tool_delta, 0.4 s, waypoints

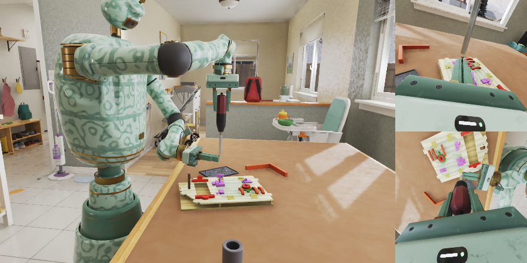R 87 106 942, 0 100 1, -100 0 -2, 34. L 73 302 949, 95 7 -31, -31 1 -95, 2. Base. Camera 410, 0 20 98, 100 0 0

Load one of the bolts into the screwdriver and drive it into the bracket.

R500500499500500500490 L506500503500500500498
